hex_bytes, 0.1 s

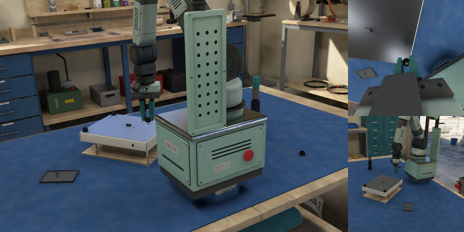R -112 445 1249, 0 100 1, 100 0 -9, 19. Camera 608, -2 34 94, 100 5 0

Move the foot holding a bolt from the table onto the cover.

79C7E3858800800800D73
